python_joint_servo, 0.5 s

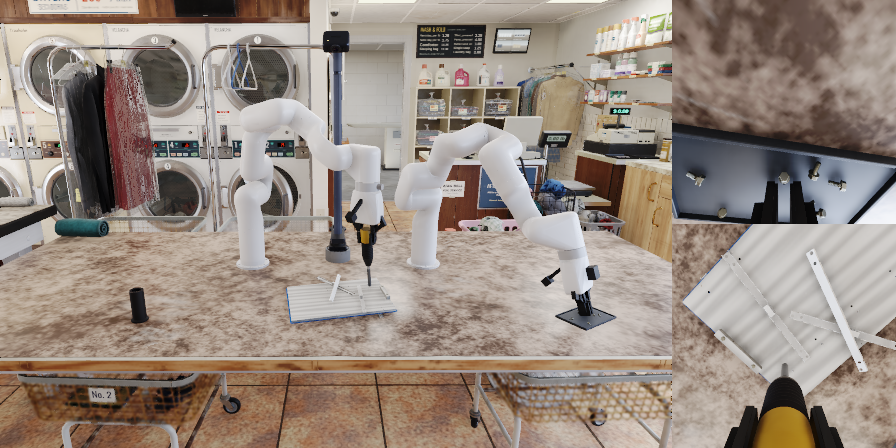R joints 76 9 -21 112 3 60 89, 339 90 201, 0 0 -100, -57 -82 0, 35. L joints -13 35 -27 116 45 16 148, 497 723 32, 25 23 -94, -67 74 1, 8. Camera 1715 -6 627, -96 0 -27, 0 100 0
right.servo_j([1.329, 0.150, -0.361, 1.951, 0.057, 1.050, 1.554])
right.gripper.move(0.035)
left.servo_j([-0.228, 0.603, -0.467, 2.033, 0.779, 0.285, 2.579])
left.gripper.move(0.008)

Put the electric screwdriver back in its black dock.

right.servo_j([1.322, 0.133, -0.361, 1.914, 0.053, 1.103, 1.550])
right.gripper.move(0.000)
left.gripper.move(0.009)
